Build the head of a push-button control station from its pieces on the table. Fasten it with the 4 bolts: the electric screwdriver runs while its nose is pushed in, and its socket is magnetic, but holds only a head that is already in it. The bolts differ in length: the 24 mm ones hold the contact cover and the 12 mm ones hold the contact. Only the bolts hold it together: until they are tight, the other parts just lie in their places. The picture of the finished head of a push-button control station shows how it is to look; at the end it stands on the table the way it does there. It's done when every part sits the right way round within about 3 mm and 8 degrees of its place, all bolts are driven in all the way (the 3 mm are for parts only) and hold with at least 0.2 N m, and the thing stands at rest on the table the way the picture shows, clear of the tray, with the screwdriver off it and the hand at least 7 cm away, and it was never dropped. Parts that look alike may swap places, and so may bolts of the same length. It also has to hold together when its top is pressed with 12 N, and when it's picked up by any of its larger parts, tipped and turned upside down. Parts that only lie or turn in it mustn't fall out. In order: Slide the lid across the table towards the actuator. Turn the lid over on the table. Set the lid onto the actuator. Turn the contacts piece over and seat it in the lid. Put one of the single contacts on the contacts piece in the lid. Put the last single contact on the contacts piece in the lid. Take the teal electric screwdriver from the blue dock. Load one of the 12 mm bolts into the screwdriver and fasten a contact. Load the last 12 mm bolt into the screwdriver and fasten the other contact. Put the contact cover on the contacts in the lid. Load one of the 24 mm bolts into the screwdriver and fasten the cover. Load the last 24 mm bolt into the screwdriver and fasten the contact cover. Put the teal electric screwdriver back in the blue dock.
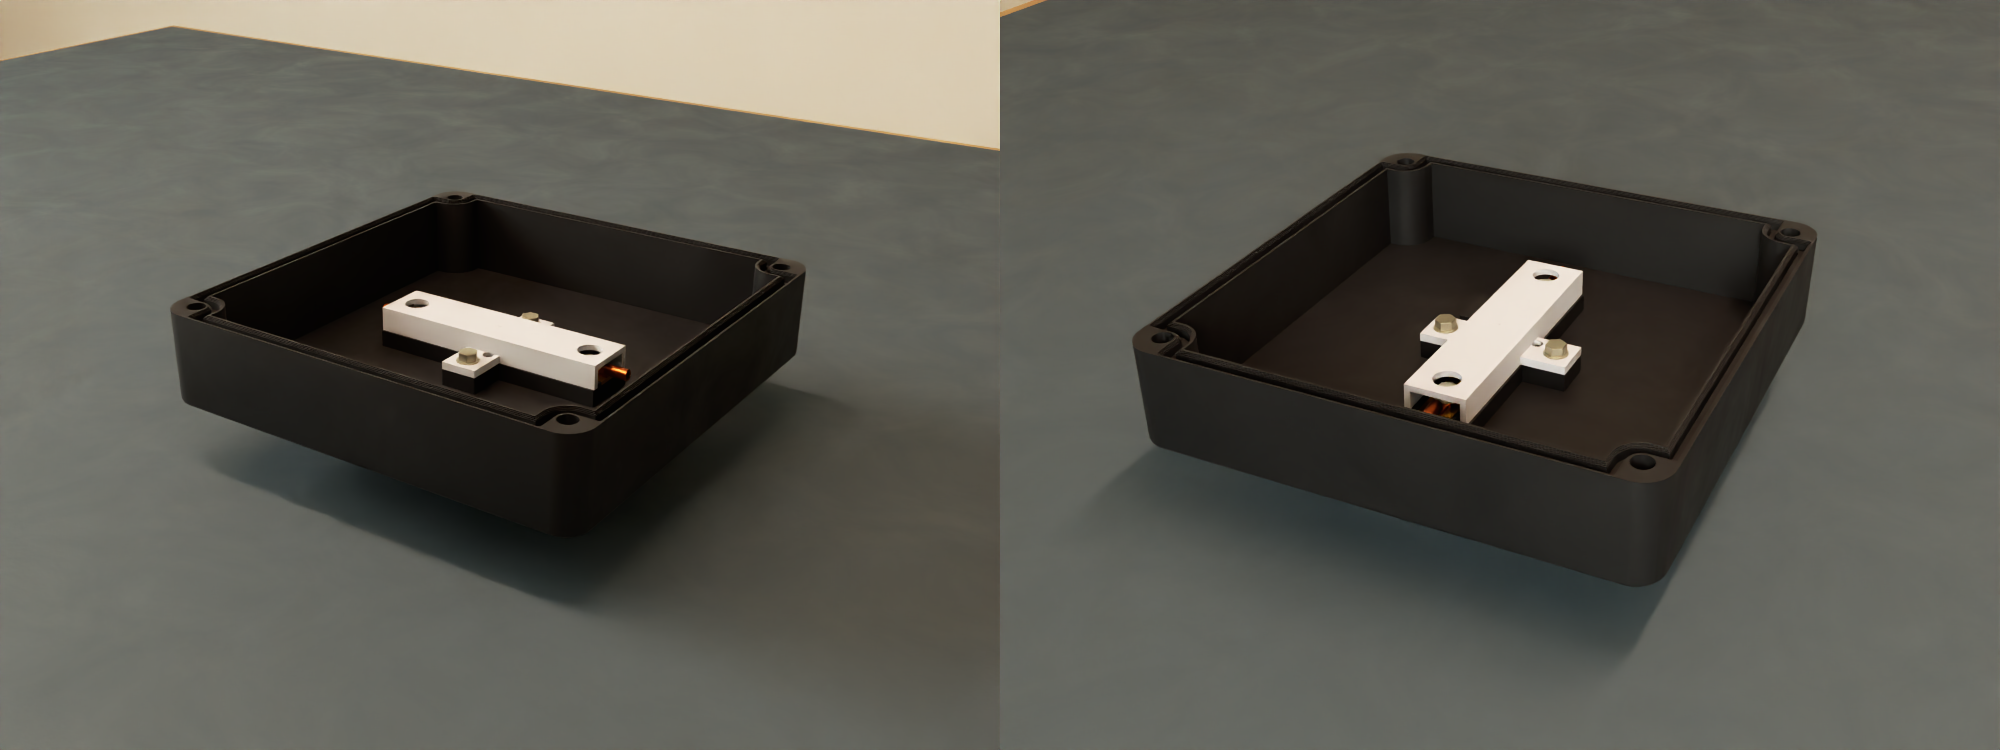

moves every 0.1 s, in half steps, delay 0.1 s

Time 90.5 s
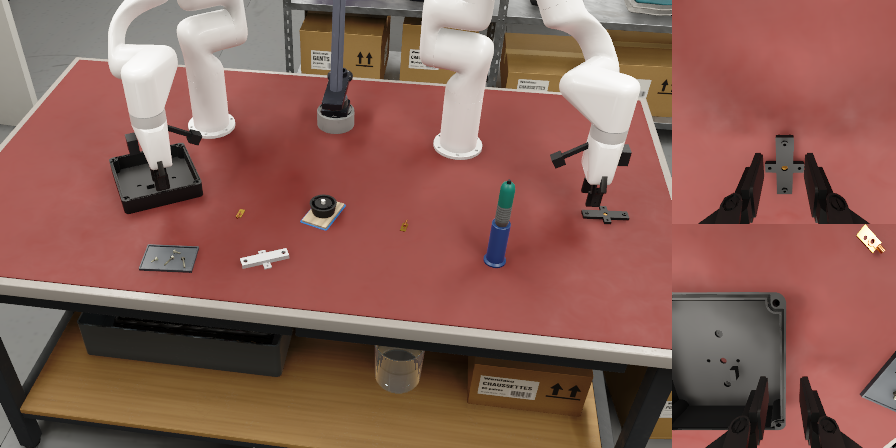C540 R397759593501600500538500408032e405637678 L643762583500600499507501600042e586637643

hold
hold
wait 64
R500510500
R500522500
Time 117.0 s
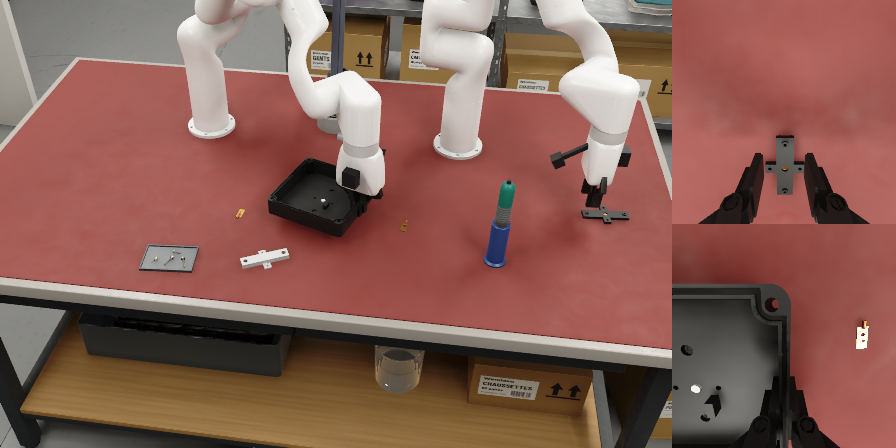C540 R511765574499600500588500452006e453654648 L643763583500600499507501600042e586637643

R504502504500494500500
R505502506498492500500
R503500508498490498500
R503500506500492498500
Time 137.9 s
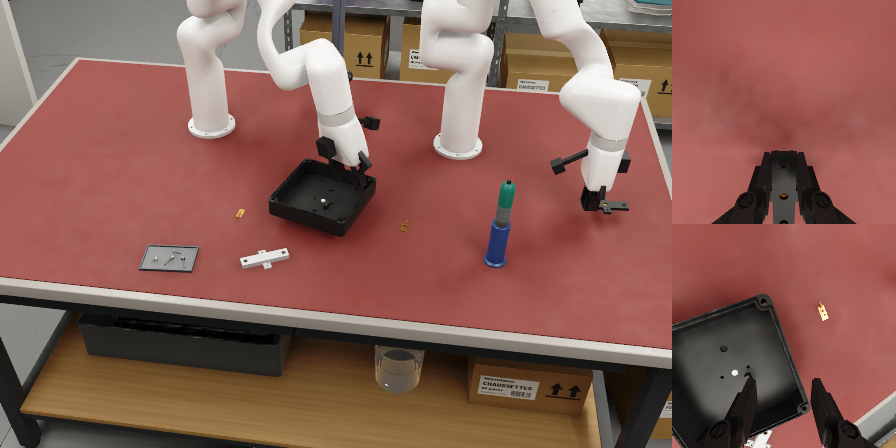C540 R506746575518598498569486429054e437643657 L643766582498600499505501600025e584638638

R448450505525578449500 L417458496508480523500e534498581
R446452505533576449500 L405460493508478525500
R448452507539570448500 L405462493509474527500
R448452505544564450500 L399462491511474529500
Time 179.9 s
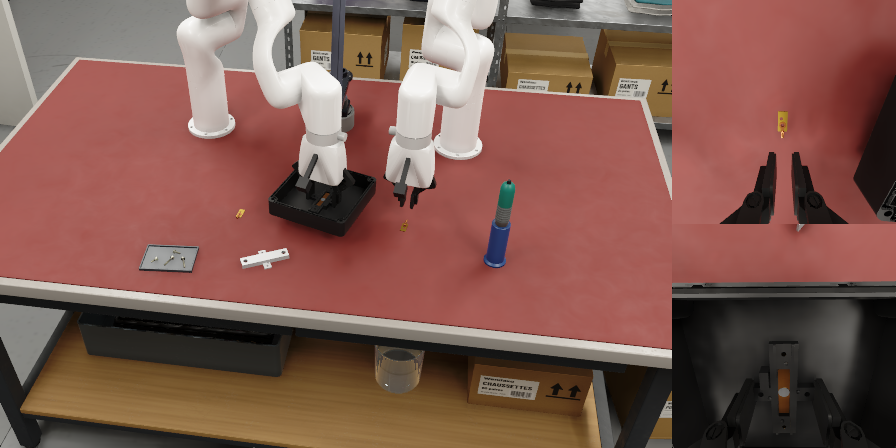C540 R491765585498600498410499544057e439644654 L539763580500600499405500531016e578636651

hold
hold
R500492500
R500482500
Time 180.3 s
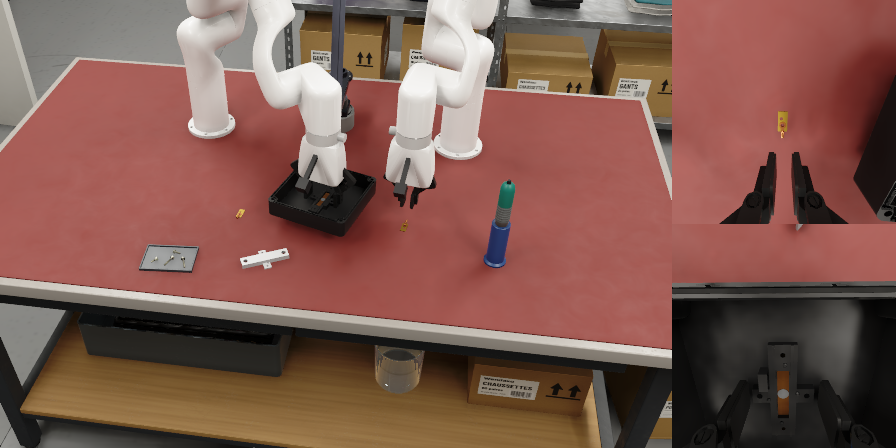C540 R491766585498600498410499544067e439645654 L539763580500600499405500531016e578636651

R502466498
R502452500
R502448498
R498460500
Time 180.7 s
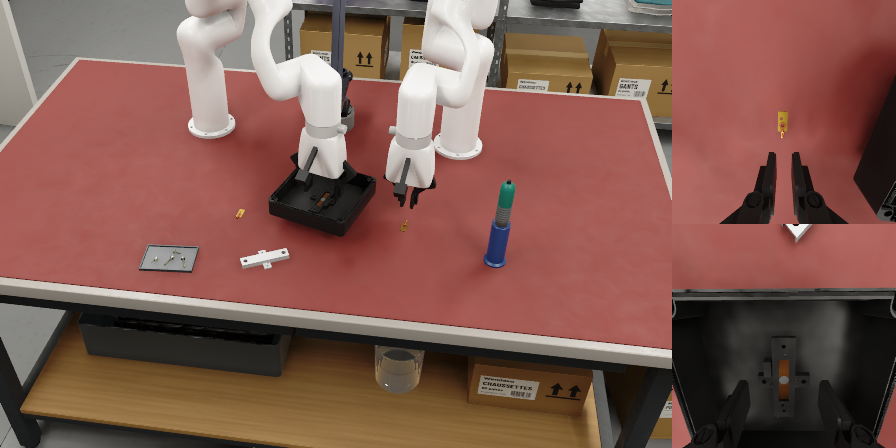C540 R491759585499600498410500544067e436643657 L539763580500600499405500531016e578636651

R498476500
hold
hold
hold
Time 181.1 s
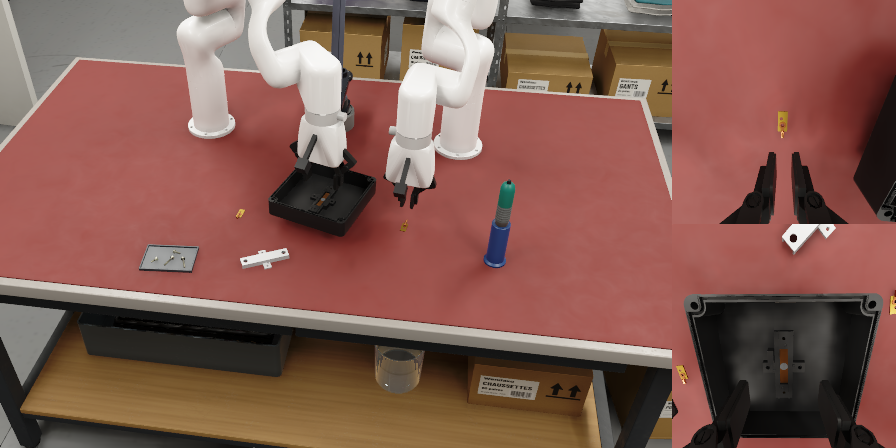C540 R491753585498600498410499544067e434641659 L539763580500600499405500531016e578636651

hold
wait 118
L500506502500502500500
L502518502
L504532502500502498500
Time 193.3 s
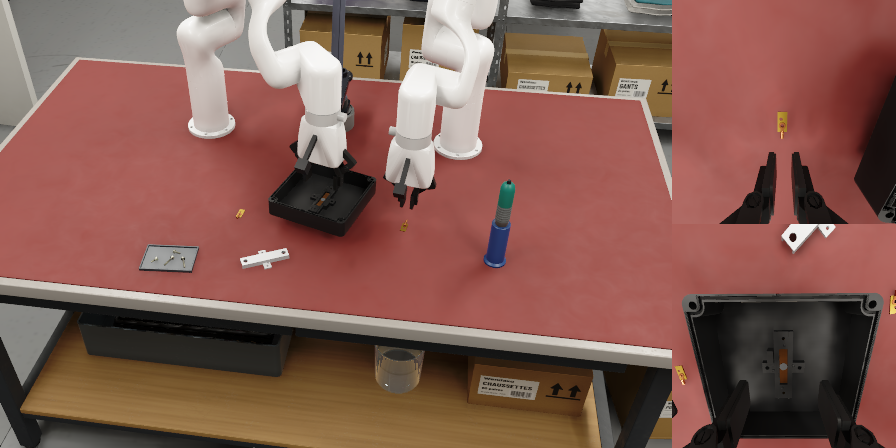C540 R491753585498600498410499544067e434641659 L539764580500600499405500532016e578636650

L504538500500504498500
L504538500500504500500
L502532500
L500522500
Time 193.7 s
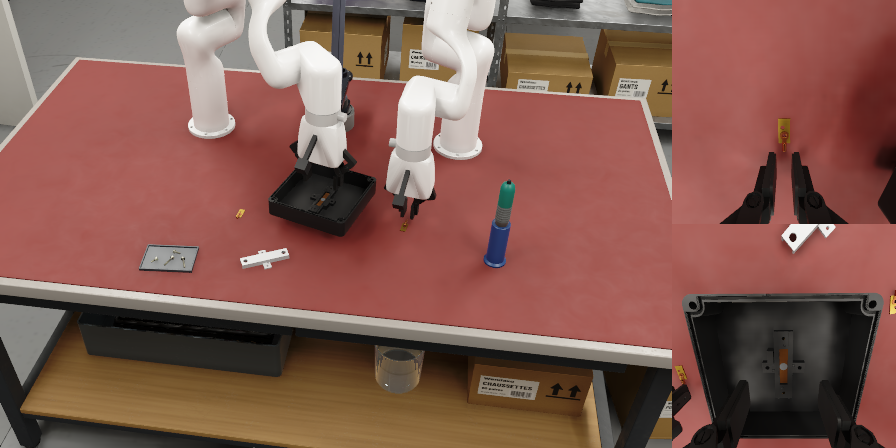C540 R491753585498600498410499544067e434641659 L540772580500600500406500534016e573637644

L500514500
L500506500
hold
hold
L500504500500500500485
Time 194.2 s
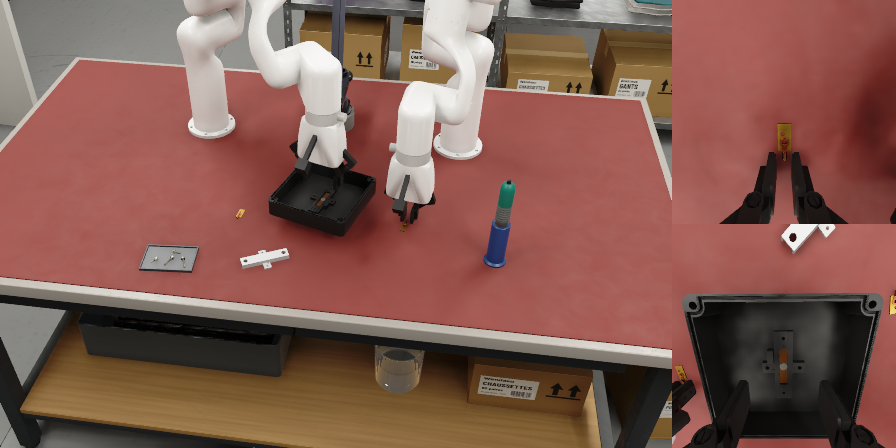C540 R491753585498600498410499544067e434641659 L540774580500600499406500534016e571637641

hold
hold
hold
hold
hold
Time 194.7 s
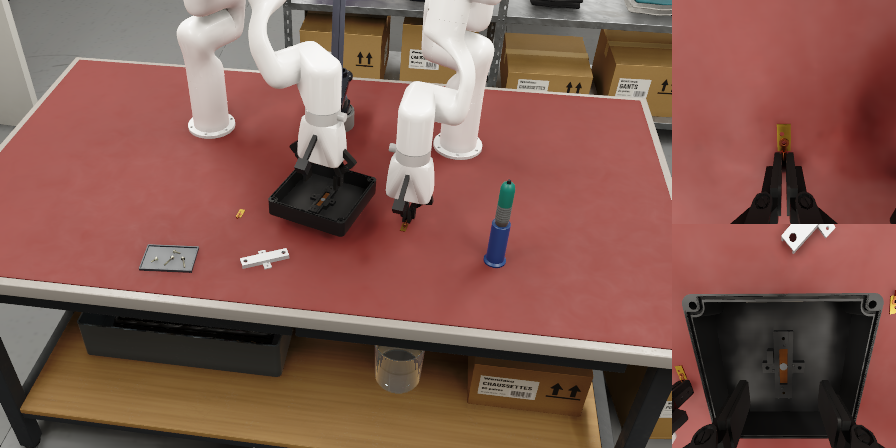C540 R491753585498600498410499544067e434641659 L540774580500600500406500534004e571638641

hold
hold
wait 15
R500500500500500500460
R498498500500494500460
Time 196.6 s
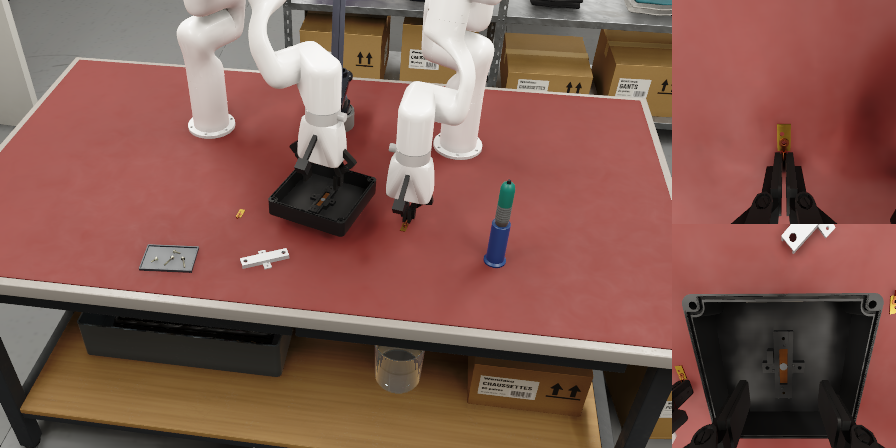C540 R491753585498600498410499544067e434641659 L540774580500600500406500534004e571638641

R492494499500484500460
R484490497500470502460
R476488496500456502463
R470486497502440500500 L500498500
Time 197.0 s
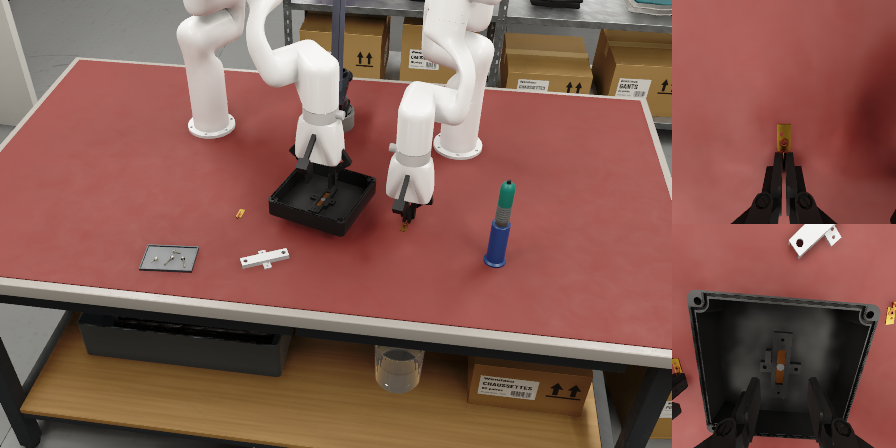C540 R489752585498600498406499533043e432641659 L540774580500600500406500534004e571638641

R459484494502424500500 L500492500
R455484492502414502500 L498476500
R453488492502410502500 L496462502
R455492494502412502500 L490452505500502500500
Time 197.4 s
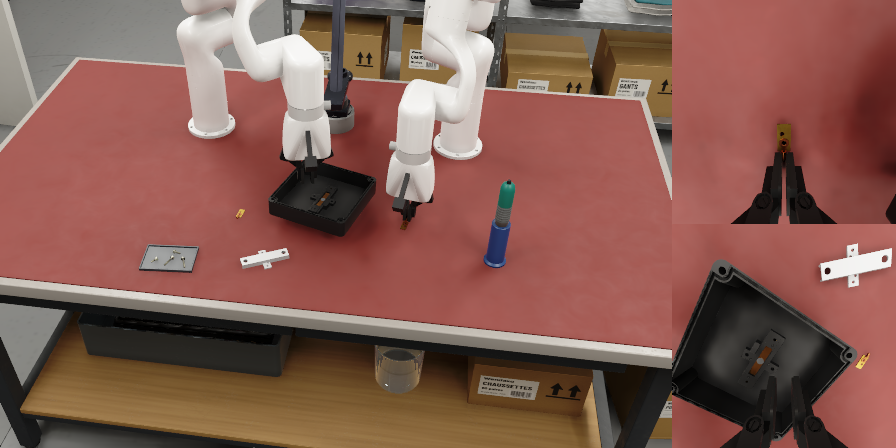C540 R481749584498600498402498479015e428639662 L540772580500600499406500534004e573637643

R455494492500414502500 L483446510
R455498492500414500500 L467440513500502500500
R453500492502412500500 L452438519500504500500
R451502492502410502500 L442442523500504500500
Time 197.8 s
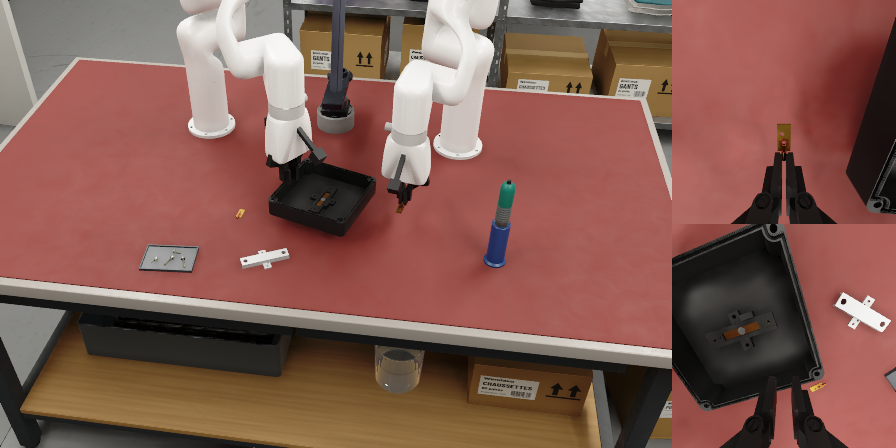C540 R471748582499600498436498423015e423638664 L536761582500600499406500535004e579636653

R451506494502406502500 L436452530502504500500
R451510492502406500500 L427462533502506500500
R453514492500408500500 L423470535500506500500
R453518494500412500500 L423482535500506502500
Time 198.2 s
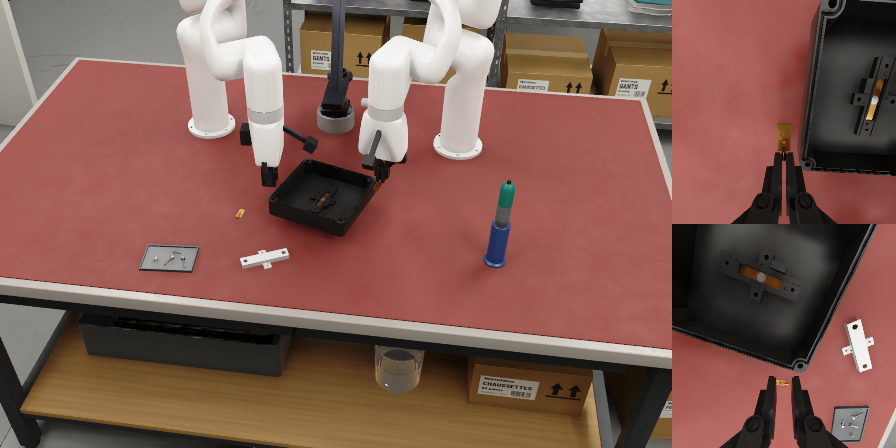C540 R462749580499600499491499400015e421638665 L524751587500600499407500537004e582636658

R455518494500414502500 L425494533500506502500
R455522494500414502500 L431508531
R455526494502410500500 L438520528498504502500
R455532492502416500500 L454532522
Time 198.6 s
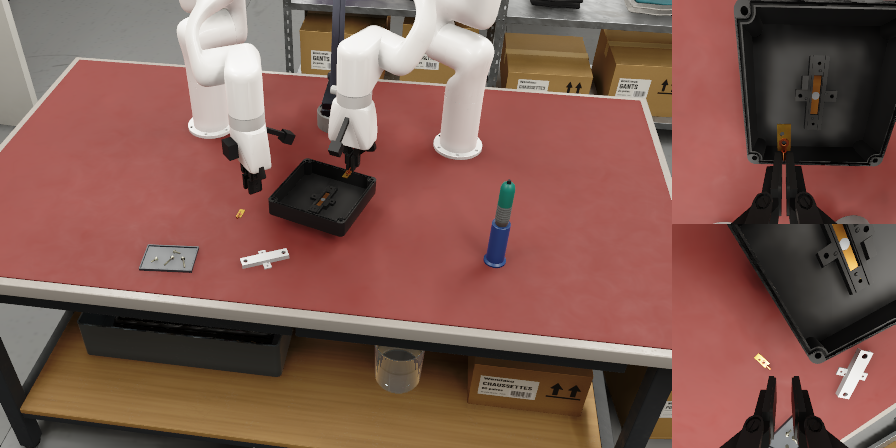C540 R451753579500600499561499421015e420638665 L506748595499600499409500542004e577636655

R461534494500426500500 L465538517500504502500
R472534499500444500500 L481538508
R480526496500460500500 L490536503
R490520497500478500500 L498526502
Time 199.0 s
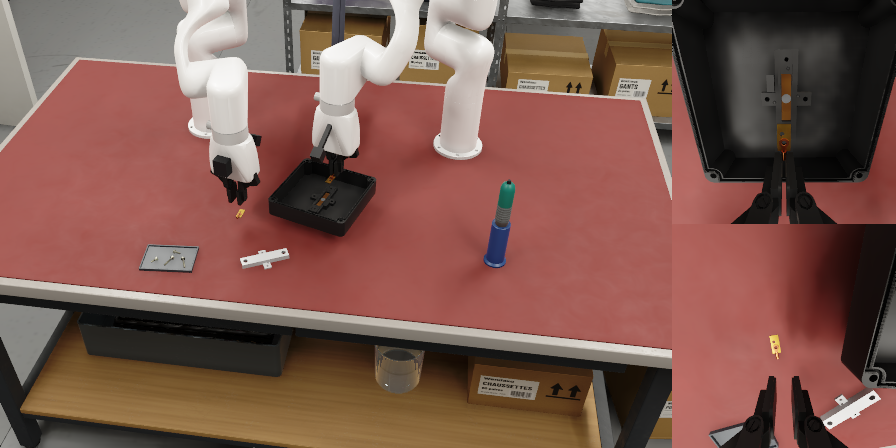C540 R443760578501600500593500464015e420638661 L498756599499600499410499544004e571637650

R496514500500490500500 L500518502
R498508500
hold
L500500498
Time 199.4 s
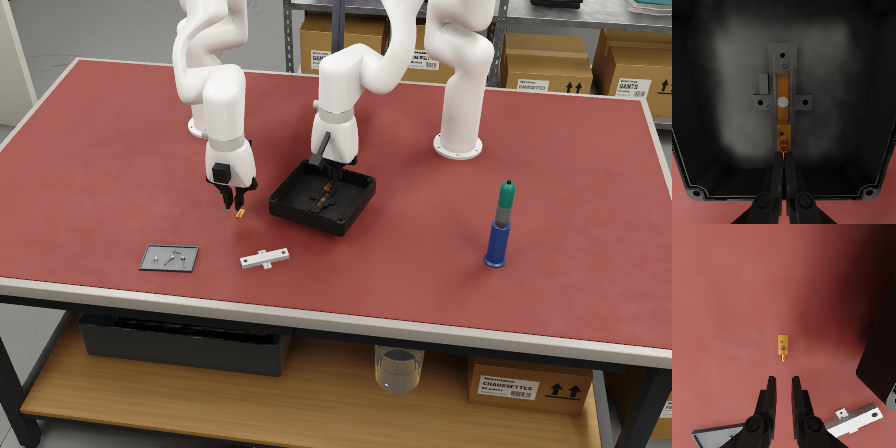C540 R441763577501600501597500474015e421639659 L498760599498600499410499544004e568637648

hold
hold
hold
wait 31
L502504504
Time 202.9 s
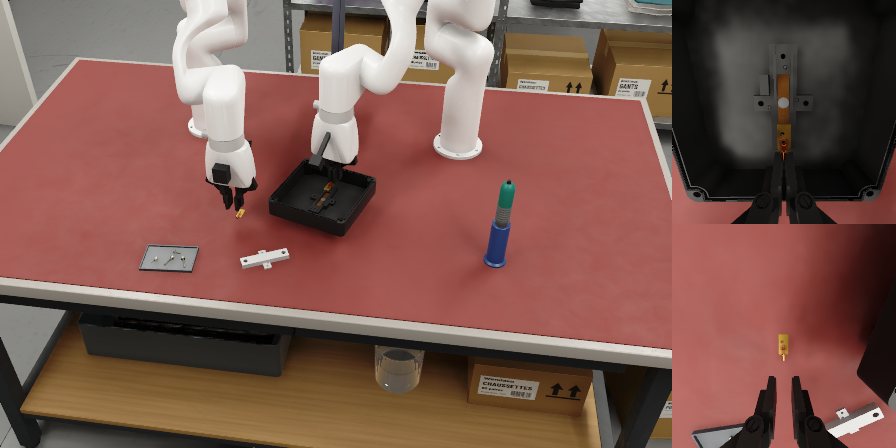C540 R441763577501600500597500474015e421639658 L498760599498600498410499544004e568637648

L503508506
L505512508500500498500
L503512508
L503512506
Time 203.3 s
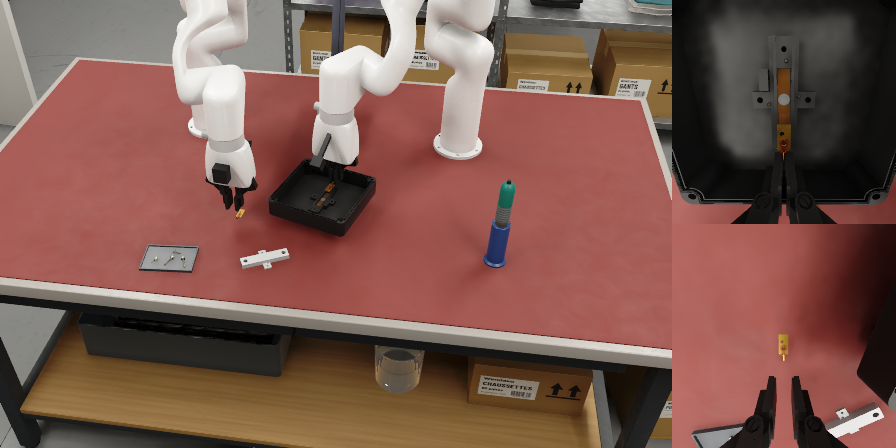C540 R441763577501600500597500474015e421639658 L498762600499600498410500544004e568637647

L500508502
hold
L500502500
hold
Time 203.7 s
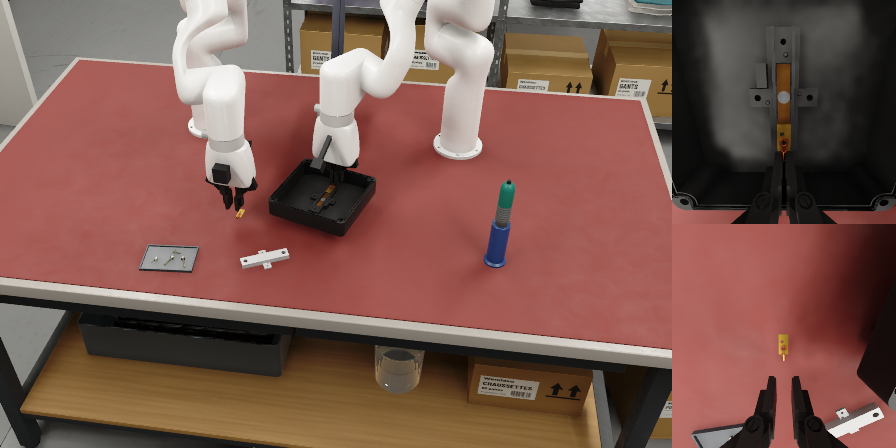C540 R441763577501600500597500474015e421639658 L498764601499600498410500544004e567637647

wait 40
L500500500500500500514
L500500500500500500506
hold
hold
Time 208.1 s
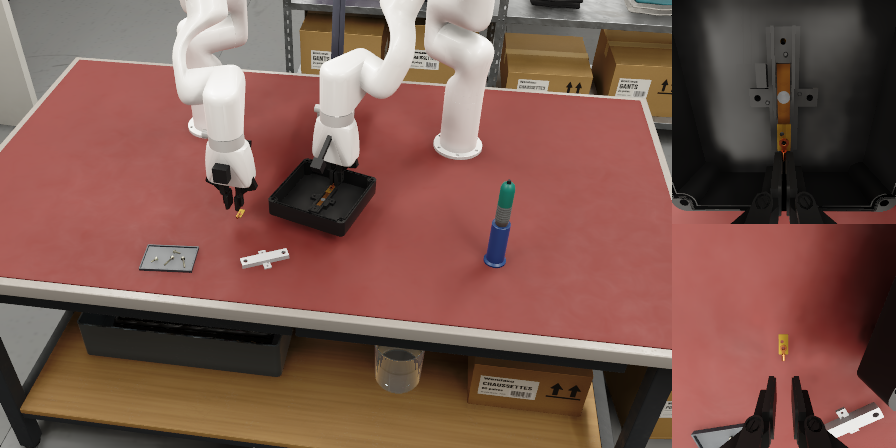C540 R441763577501600500597500474015e421639658 L498764601499600498410500544008e567637647

hold
hold
L500496500
L500484500
L500468500
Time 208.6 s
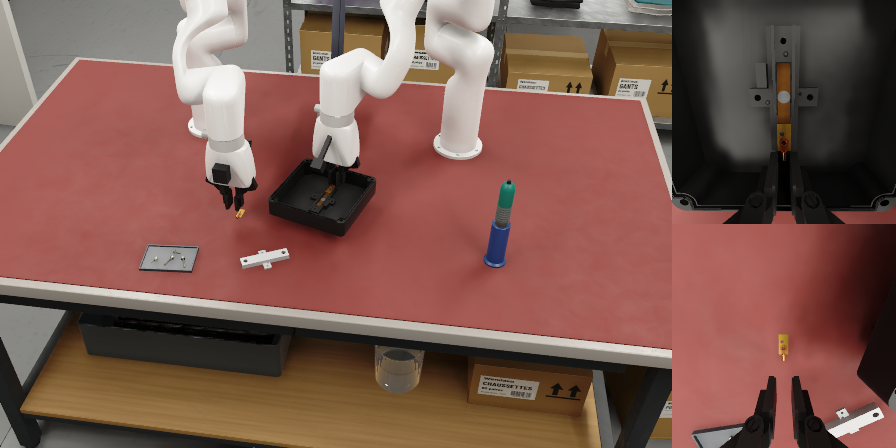C540 R441763577501600500597500474015e421639658 L499764601499600498410500544012e567637647

L498454500
L500450500
L500458500
L502476500
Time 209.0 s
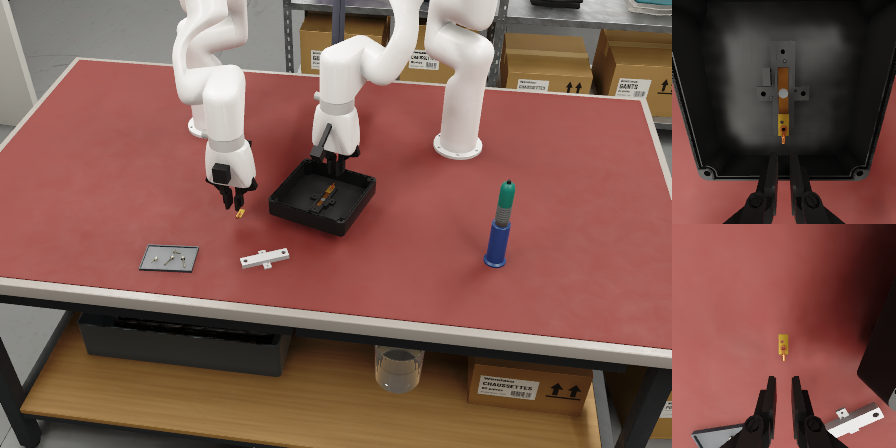C540 R441763577501600500597500474015e421639658 L498754601499600498410500544012e572636652

L500488500
hold
hold
hold
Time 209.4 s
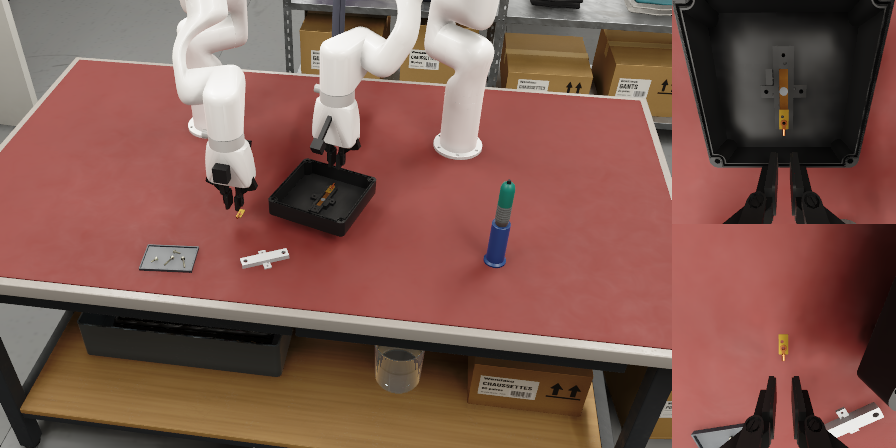C540 R441763577501600500597500474015e421639658 L499751601499600498410500544012e574636653

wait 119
R500508500
R500518500498500500500
R500532502e516508482
R500540502
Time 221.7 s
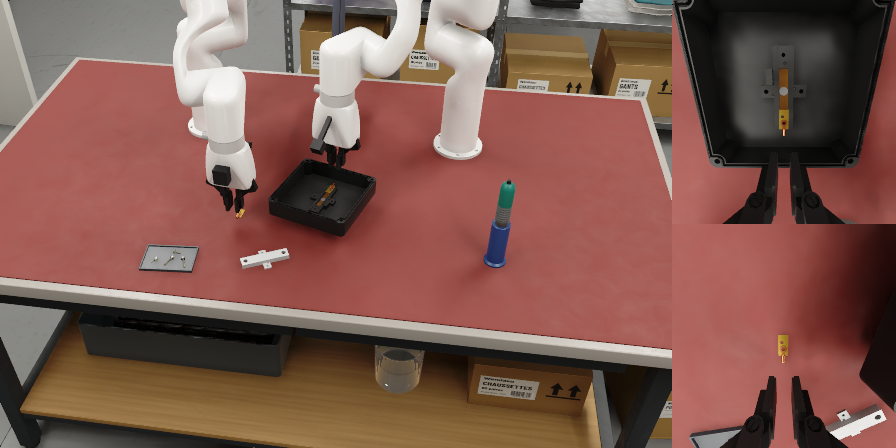C540 R441765577500600500597500474015e422639657 L498751601499600498410500544012e574636653

R500540502
R498534500
R502522500
R500512500
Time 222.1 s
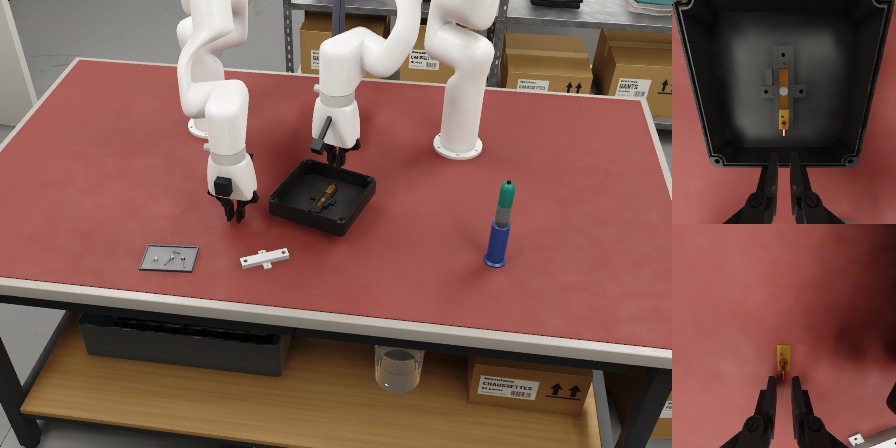C540 R441773577500600500597499474015e425642652 L498751601499600498410500544012e574636653

R500504498
hold
R498502500500500500485
hold
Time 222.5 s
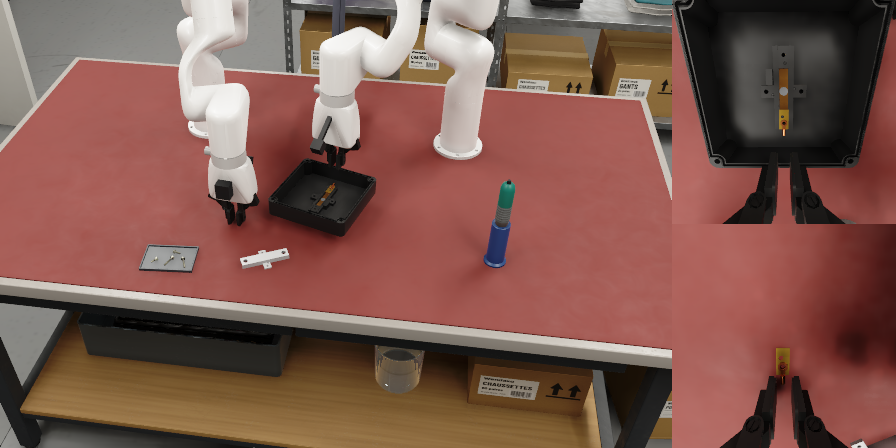C540 R441774577500600500597499474015e426642651 L498751601499600498410500544012e574636653

hold
hold
hold
hold
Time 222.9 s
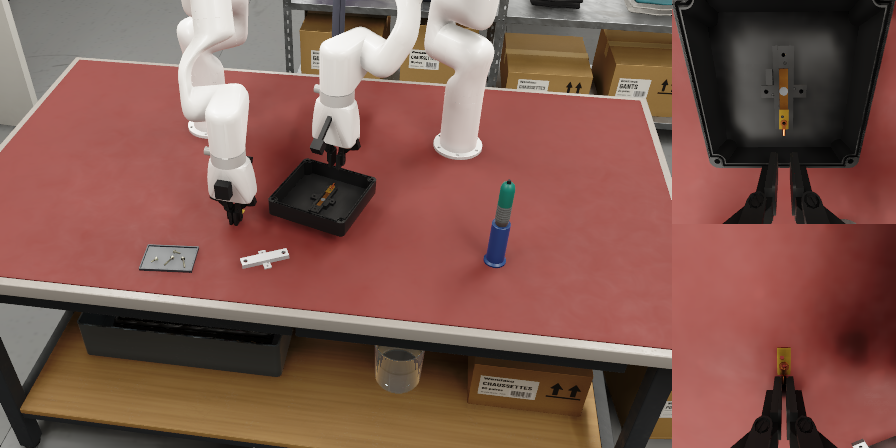C540 R441774577500600500597500474004e426642651 L498751601499600498410500544012e574636653

hold
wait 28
L500500500500500500540
R502496500 L506496495500504500500
R502488500 L513494491500508500500
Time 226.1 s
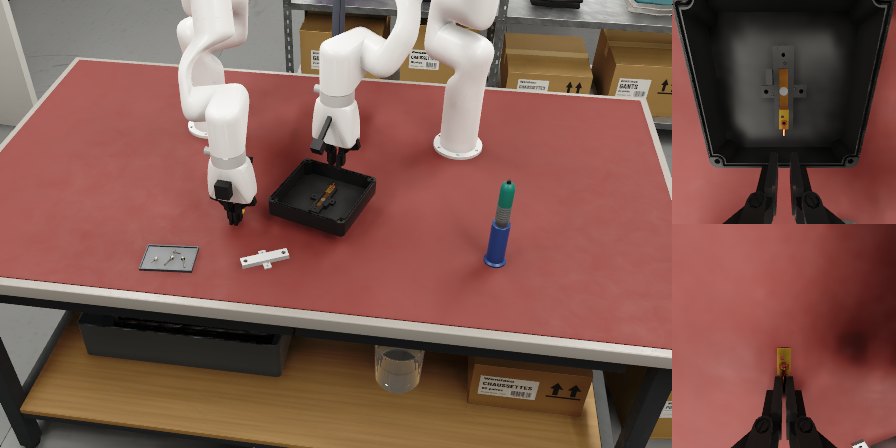C540 R441774577500600500597500474003e426642651 L499751601499600498410500544015e574636653

R502474498 L526488481500516500500
R502460498 L540482474500526500500
R514446497500502500500 L555474463500538500500
R528436495500504502500 L568472458500548498500e538502515
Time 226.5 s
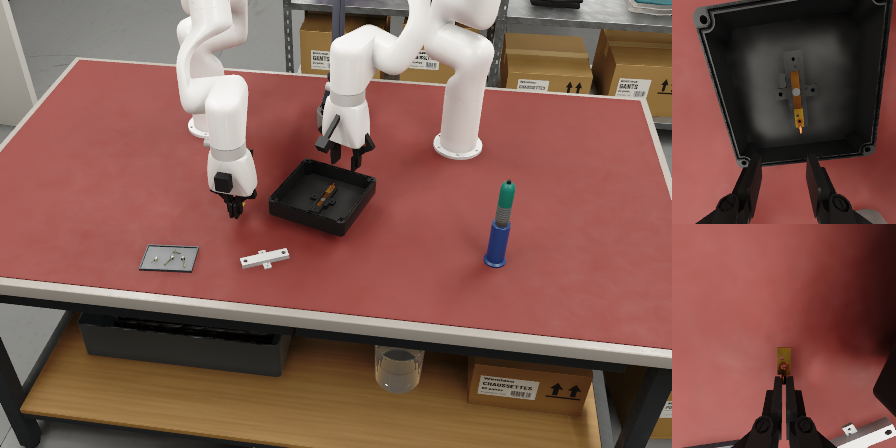C540 R442768577501600499597499474003e424641655 L505748596499600498418500557050e577636655

R545430492500506502500 L576468451500552498500
R559434490500508500500 L574466451500552498500
R569444490500508500500 L574468451500552498500
R579452487500508502500 L579464446500554498500
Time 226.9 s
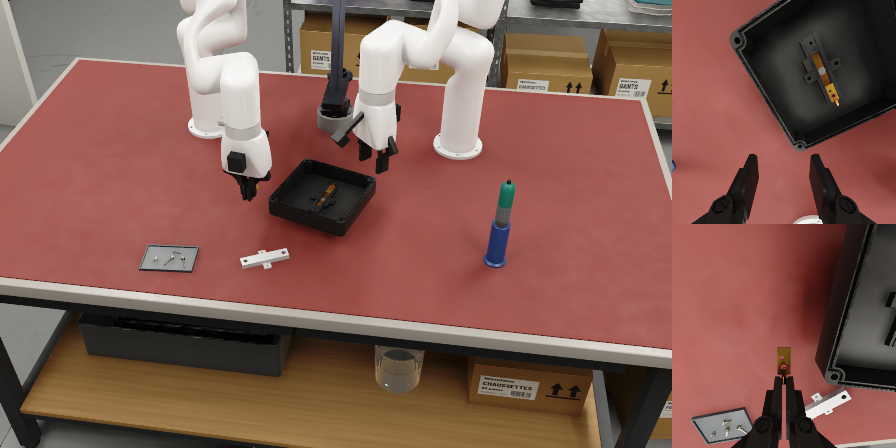C540 R452754576500600499595500469003e422638661 L521741586499600498446501584052e585637659

R587464484500510502500 L579464446500554498500
R591480486500512500500 L578466449500554498500
R589496488500510500500 L580468448502554498500
R579510489500510500500 L580468448502554498500
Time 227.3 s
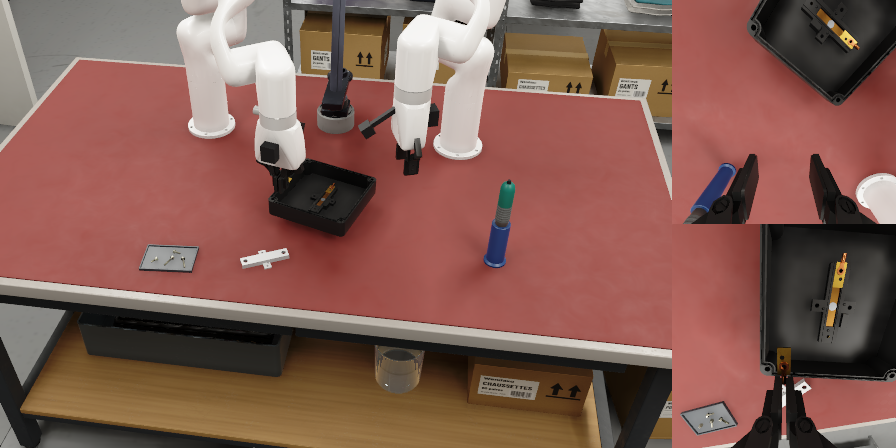C540 R471747573499600498592500462003e426640659 L538734575499600498483502599052e591638662

R565528490500508500500 L582468448500554498500
R547538492498506500500 L576468451500552498500
R528544495 L578466449500554498500
R514538499e521512488 L577464447500554498500
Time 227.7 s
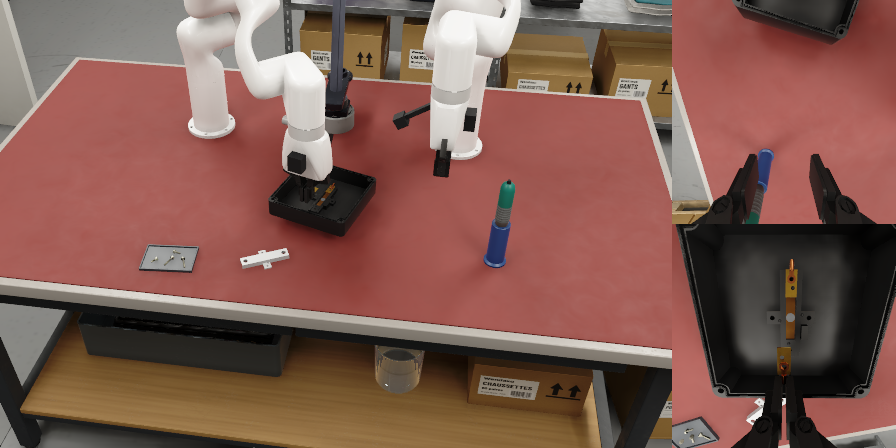C540 R483754571498600499590501457003e434644652 L556727564499600499523501597052e593638661

R504530500 L579464446500554498500
R500522500 L576466449500554500500
R498510498 L570472453502550500500
R498504500 L568476454500548498500
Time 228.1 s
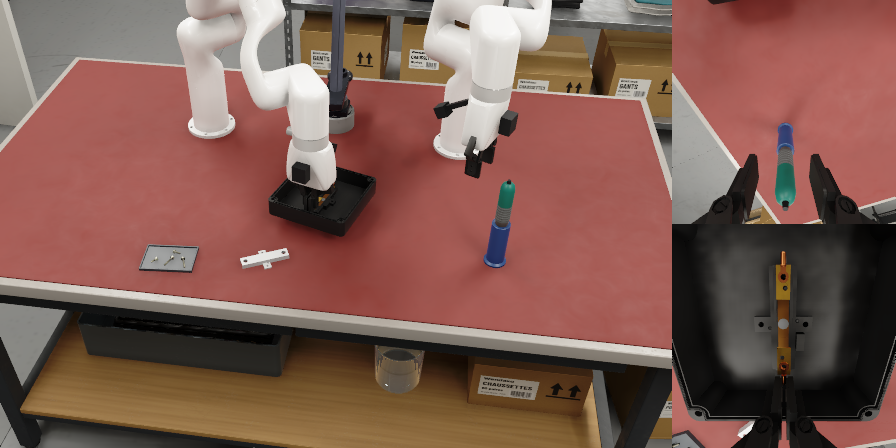C540 R484759570498600498590501457003e437646650 L573719553499600499560501580052e592638657

L553484463500538498500
L542492474500526498500
L523500484500518500500
L511504491500510500500
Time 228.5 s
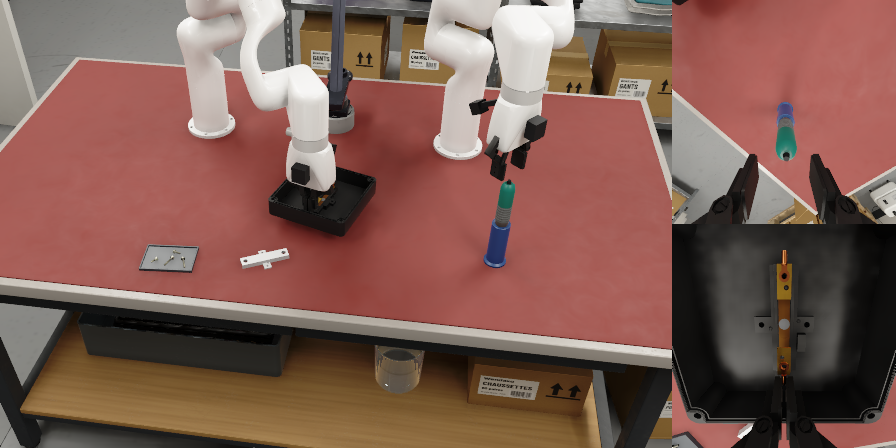C540 R484760570498600498590501457003e437646650 L583716546499600500578501562052e588637651

hold
L502500498
hold
hold
hold
